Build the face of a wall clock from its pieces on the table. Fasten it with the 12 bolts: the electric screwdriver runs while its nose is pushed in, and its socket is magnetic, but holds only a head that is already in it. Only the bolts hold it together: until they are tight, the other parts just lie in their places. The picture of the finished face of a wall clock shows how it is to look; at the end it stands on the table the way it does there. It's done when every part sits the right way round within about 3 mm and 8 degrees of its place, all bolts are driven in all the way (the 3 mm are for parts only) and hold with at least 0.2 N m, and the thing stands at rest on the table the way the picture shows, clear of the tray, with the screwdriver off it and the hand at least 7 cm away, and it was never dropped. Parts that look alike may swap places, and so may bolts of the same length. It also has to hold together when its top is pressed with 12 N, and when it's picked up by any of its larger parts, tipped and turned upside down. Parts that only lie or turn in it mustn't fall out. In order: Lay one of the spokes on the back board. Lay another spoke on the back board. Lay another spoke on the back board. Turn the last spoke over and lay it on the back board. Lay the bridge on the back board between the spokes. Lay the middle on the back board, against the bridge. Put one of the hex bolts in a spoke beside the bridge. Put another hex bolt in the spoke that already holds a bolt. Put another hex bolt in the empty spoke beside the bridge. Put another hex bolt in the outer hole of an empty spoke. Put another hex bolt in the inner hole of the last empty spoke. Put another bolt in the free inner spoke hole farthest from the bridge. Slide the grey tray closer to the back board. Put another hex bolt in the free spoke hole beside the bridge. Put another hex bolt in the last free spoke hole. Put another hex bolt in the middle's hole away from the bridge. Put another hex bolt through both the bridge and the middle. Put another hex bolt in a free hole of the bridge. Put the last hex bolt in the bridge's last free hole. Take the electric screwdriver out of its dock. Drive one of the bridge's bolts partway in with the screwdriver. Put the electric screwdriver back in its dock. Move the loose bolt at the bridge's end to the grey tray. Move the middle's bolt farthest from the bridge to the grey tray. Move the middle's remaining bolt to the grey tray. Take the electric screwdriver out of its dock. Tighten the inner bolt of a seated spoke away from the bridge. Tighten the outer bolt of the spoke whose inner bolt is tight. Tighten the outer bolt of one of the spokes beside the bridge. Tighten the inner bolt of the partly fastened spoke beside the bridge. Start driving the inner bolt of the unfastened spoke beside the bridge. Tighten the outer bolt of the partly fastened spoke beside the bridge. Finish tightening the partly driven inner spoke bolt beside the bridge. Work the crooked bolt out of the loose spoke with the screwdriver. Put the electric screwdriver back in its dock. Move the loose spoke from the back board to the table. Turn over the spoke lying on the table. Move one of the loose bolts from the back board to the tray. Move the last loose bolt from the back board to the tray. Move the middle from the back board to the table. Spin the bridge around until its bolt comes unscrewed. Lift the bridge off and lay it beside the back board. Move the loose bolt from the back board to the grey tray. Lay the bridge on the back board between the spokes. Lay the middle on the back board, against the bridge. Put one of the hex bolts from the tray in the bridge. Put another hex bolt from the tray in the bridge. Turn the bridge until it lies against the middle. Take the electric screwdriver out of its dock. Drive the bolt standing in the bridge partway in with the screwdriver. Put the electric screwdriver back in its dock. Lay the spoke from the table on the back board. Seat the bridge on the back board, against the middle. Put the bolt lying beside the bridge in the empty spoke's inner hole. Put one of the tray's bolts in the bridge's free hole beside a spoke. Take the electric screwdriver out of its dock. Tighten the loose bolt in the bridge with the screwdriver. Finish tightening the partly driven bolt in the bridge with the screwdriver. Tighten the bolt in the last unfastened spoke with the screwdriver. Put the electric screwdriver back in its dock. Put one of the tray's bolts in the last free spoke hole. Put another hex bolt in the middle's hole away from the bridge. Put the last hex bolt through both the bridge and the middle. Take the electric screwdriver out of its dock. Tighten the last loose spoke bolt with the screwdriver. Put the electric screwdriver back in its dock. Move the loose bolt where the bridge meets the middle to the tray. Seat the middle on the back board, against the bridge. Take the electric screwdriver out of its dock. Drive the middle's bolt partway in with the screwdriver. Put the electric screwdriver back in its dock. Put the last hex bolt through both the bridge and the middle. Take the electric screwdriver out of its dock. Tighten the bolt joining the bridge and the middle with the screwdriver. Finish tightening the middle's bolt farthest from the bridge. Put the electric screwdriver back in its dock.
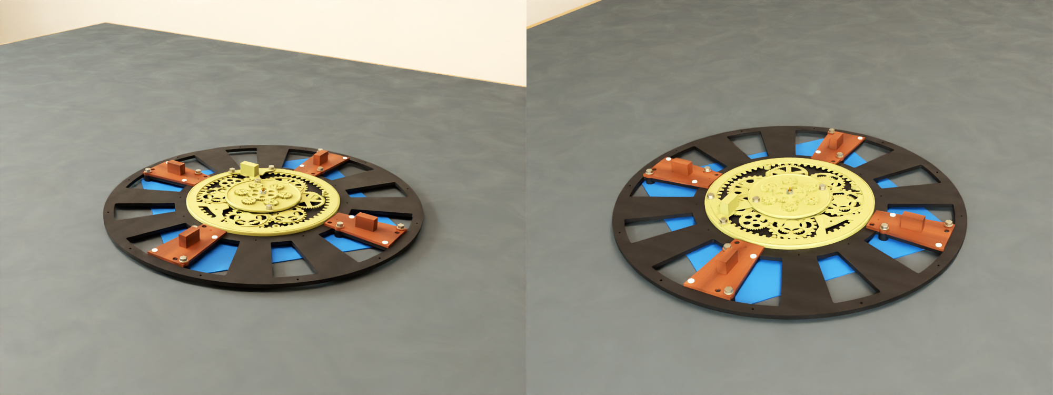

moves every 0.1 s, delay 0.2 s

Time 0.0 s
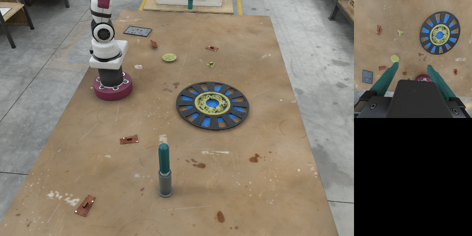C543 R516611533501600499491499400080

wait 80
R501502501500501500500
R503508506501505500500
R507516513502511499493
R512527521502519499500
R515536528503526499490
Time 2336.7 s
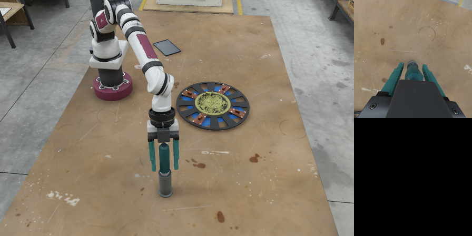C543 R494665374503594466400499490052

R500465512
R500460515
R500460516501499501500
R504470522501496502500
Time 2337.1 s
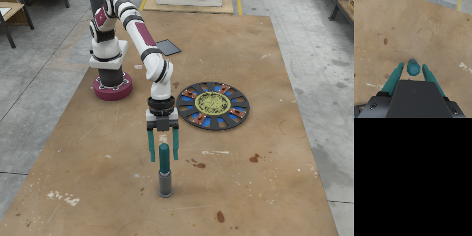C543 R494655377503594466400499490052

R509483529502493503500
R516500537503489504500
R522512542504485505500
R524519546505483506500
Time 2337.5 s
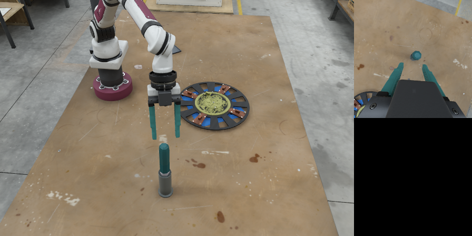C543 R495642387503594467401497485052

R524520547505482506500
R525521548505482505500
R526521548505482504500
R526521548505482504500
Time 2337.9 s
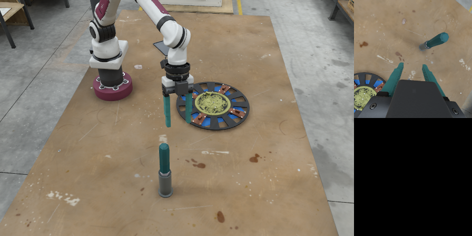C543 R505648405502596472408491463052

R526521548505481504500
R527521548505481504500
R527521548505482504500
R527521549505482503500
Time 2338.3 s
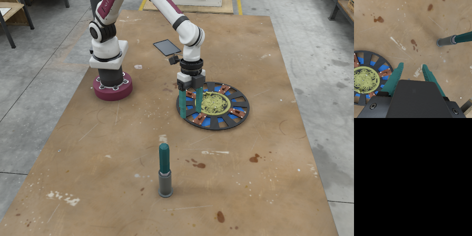C543 R515657424502597478421488439052

R527521548505482502494
R527522547505481502500
R527521547505481502500
R526520547505481502504
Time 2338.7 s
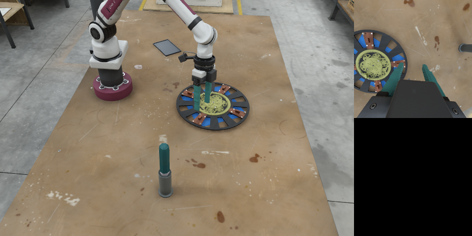C543 R526665444502599484440488421052

R526519547505482502500
R526520546505482501500
R526520547505481500500
R525520546505481500500
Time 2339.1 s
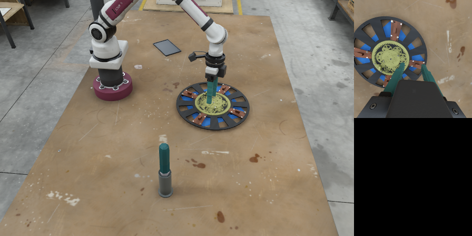C543 R537673464501599490464491407046

R524519543505483500500
R519515534504487500500
R513510524503491500500
R507506513502495499500
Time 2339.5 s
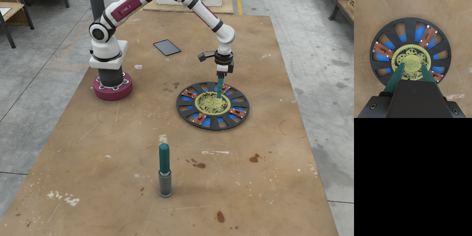C543 R547682482501600496489496401046

hold
hold
hold
hold
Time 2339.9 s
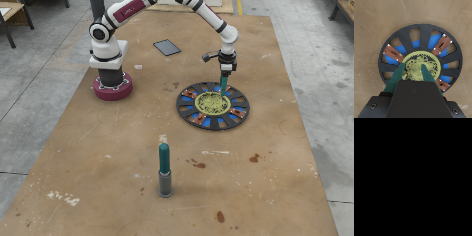C543 R550684489502600499497499400046

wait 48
R500500500500500500495
R498502500500501500500
R496504500500502500483
R493506500500505500500
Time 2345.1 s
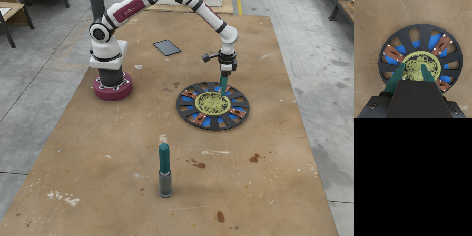C543 R550684489502600499497499400046

R489508500500507501487
R487510499500508501500
R487510499500508500495
R489509500500507500500
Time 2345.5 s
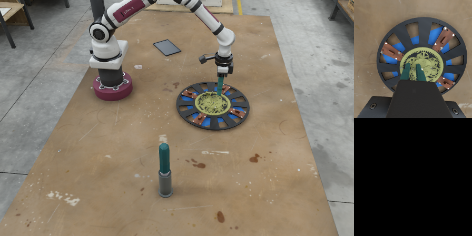C543 R547687489501600499490499401016

R492506500500505500500
R496503500500503501500
R499501500
hold
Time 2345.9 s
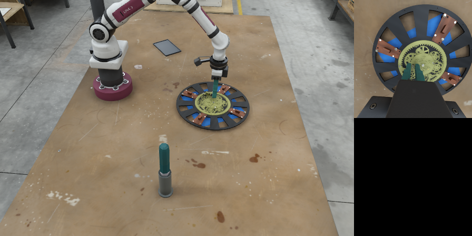C543 R543691488502600499481499402011

hold
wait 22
R500502500
R500503500
R500504500
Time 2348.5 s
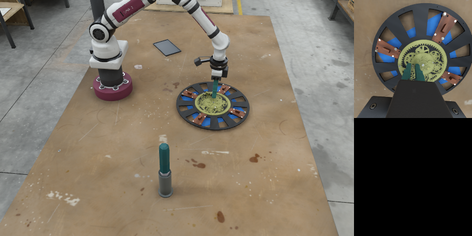C543 R543691489501600499480499402011

R500503500
R500503500
R500503500
hold
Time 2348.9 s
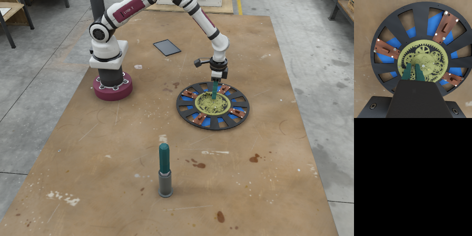C543 R543692488501600499480499402011

R500501500
R500501500
hold
hold
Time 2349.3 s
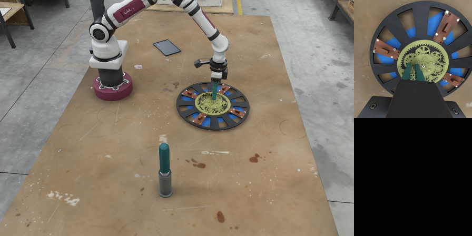C543 R543693488501600499480499402011

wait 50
R500501500
hold
hold
hold
hold
hold
hold
hold
hold
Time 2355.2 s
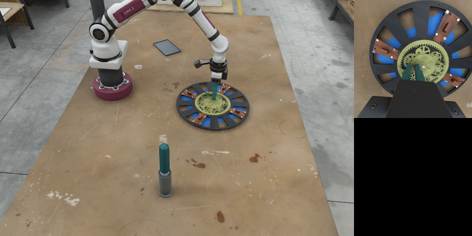C543 R543694488501600499480499402011

R500500500500500500497
R500500500500500500506
hold
R500500500500500500497
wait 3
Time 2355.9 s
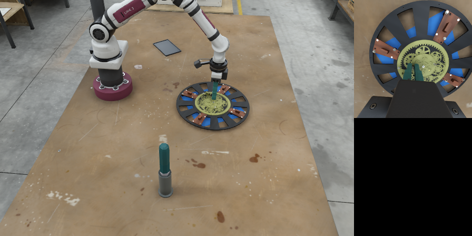C543 R543693488501600499480499402007

hold
hold
hold
hold
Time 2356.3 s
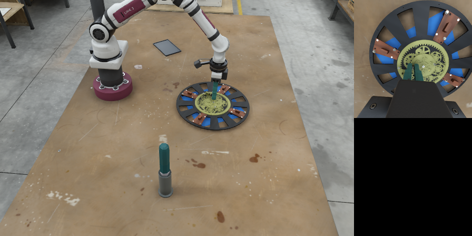C543 R543693488501600499480499402006

hold
hold
hold
hold
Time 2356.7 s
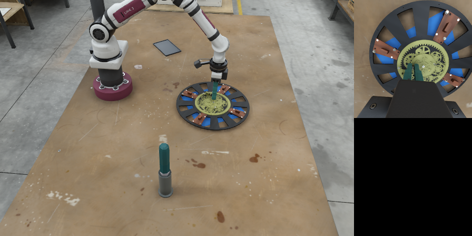C543 R543693488501600499480499402006

hold
hold
R500499500
R500498500
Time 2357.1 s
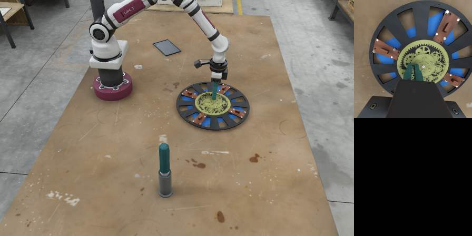C543 R543693488501600499480499402006

R501497500
R501496500
R501495500
R501493500
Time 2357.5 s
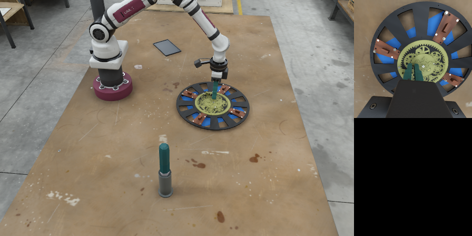C543 R543693488501600499480499402006

R500492500
R500492500
R500493500
hold
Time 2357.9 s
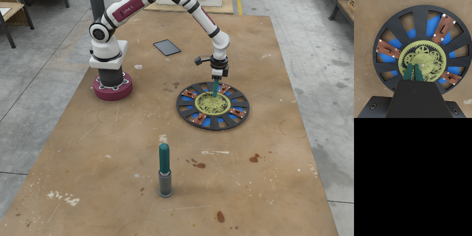C543 R543690489501600499480499402006

R500498500
hold
hold
hold
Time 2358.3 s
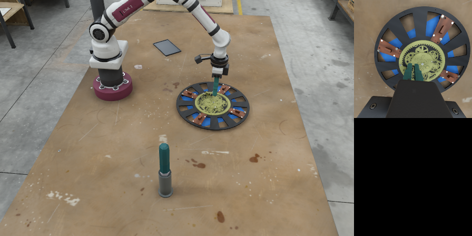C543 R543688489501600499480499402006

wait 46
R499496502500499500500
R497492505500498500500
R492491517500493500500
R486493531500487500500
R481496542500482500500
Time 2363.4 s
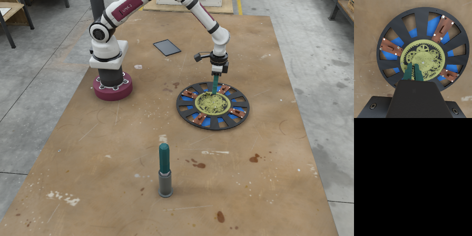C543 R542686490501600499483499402006

R477499548501479500500
R475501552501477500500
R475501554501477501500
R475502553501478501500
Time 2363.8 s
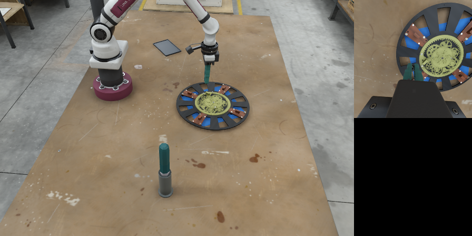C543 R534685508502600499509499400006

R474502552501478501500
R474502552501477501500
R475503552501477501500
R475503552502477501500
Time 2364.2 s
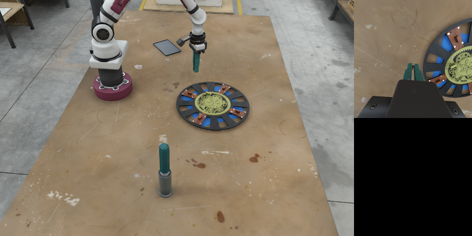C543 R525685527502600499537498407006

R474502552502478501500
R474502553501478501500
R476502555501477501500
R476502554502477501500
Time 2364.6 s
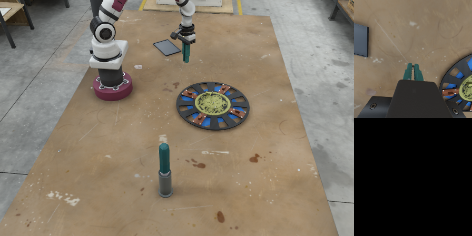C543 R512686551502600500568498427006

R476502553502477501500
R476502553502477500500
R476502553501478500500
R476502553501478501500
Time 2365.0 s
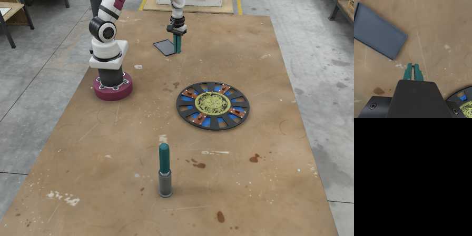C543 R502687573502600500588499453006

R477502552502478501500
R481507542502482501500
R486514530501488501500
R492518517501493500500
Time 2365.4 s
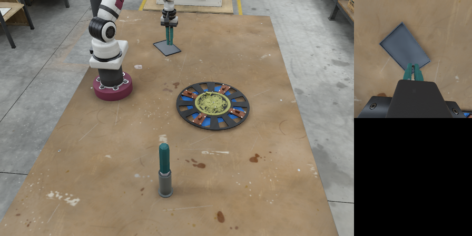C543 R492688595501600501598499482006

R497518507
R499514501
R500508500
hold
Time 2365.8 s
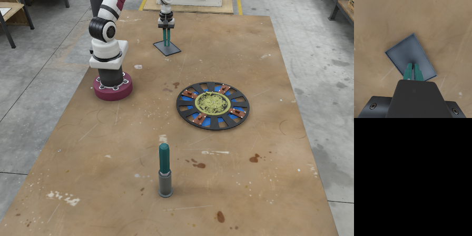C543 R489695601501600501600499491006

hold
hold
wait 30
R500501500500500500505
hold
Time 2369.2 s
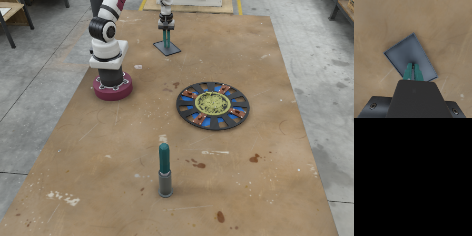C543 R489696600501600502600499491006

hold
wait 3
R500499500
R500495500
R501489499
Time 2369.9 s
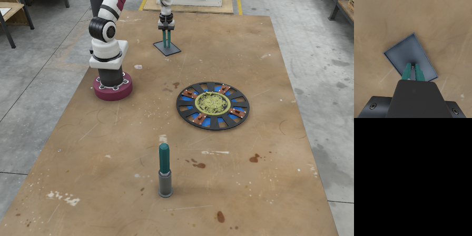C543 R489696600501600502600499491011

R502484496
R505483488500499500506
R511487475
R516492463500498501512
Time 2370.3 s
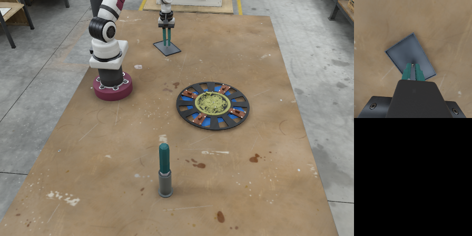C543 R490692600501600502600499491011

R520496453500497501500
R522497449499497500506
R521498449499497499500
R521499449499497499506
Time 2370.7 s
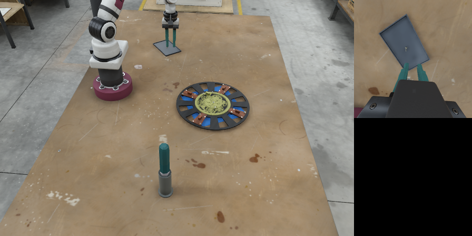C543 R496688586500600503600500494023

R522500449498497500500
R523501450498498500506
R523501450498498500500
R522500449499497500507
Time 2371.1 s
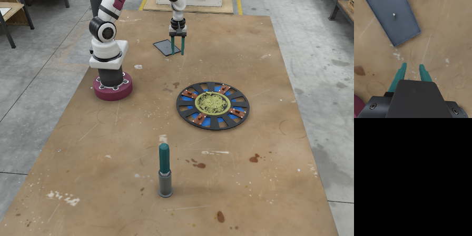C543 R505687565500600503600500498035

R521499448499497499500
R520498448498497499506
R521498449498497499500
R521497449499497500506
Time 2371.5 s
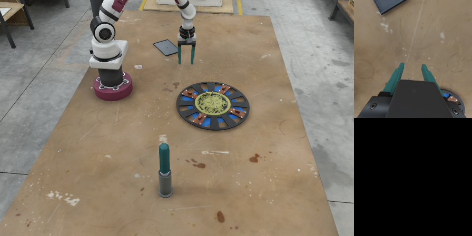C543 R515687544500600504600500502048

R522497450499498500500
R522498450498498499506
R521499449498497499500
R521499448498497500506
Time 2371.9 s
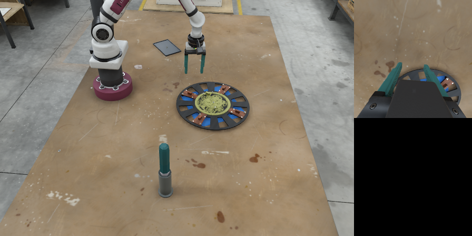C543 R523686526500600504600500505060

R522499448499497500500
R522499448499497499508
R522499451499497499500
R520499457
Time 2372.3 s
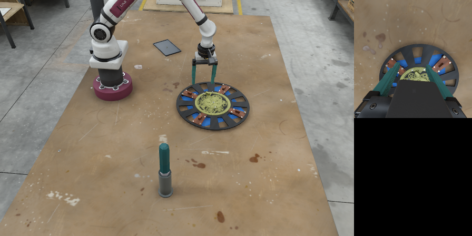C543 R533686503499600503600500510072

R515499467498499499500
R509499478498499499500
R504500489
hold
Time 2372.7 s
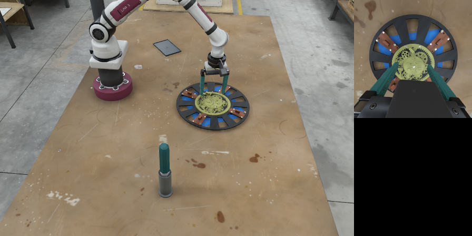C543 R541685485500600503599500513080

hold
hold
hold
hold
hold
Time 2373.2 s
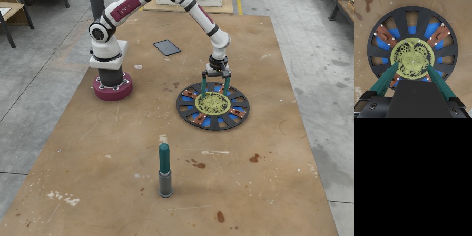C543 R542685483500600502599499513080

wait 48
R500502500
R501505500
R501510500
R500514500
R500515500
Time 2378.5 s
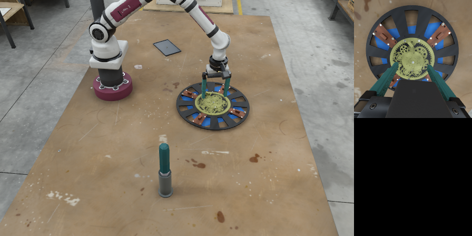C543 R542686483500600502599499513080

R500511500
R500506500
hold
hold
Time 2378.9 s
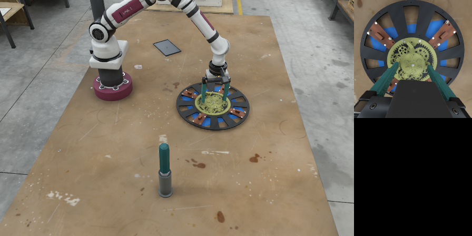C543 R542692483500600502599500513080

R500500500500499500500
hold
hold
hold
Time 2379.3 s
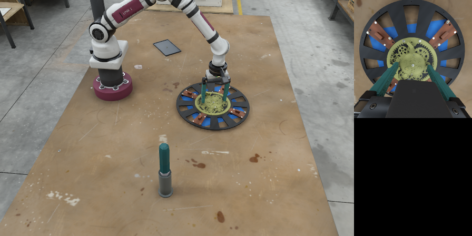C543 R542692483500600502599500514080

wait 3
R500501500
R500503500
R500504500
R500504500
R500503500
R500503500
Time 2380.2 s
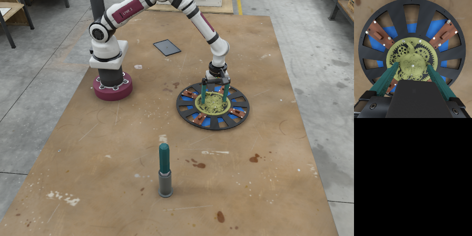C543 R542693483500600502599500514080

hold
R500502500
hold
hold
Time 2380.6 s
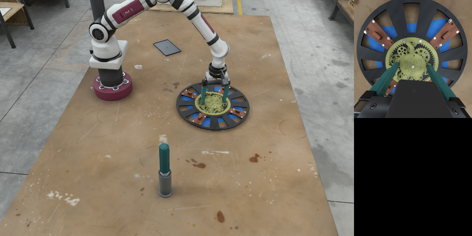C543 R542694483500600502599500514080

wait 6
R500500500500500500460
R500500500500500500460
R500500500500500500460
R500500500500500500490
R500500500500500500490
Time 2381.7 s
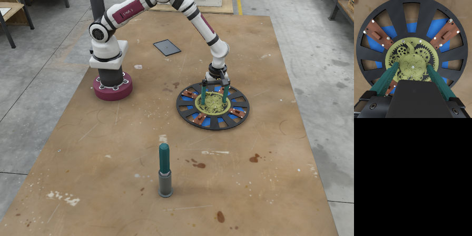C543 R542694483500600502599500514074

R500500500500500500490
hold
hold
hold
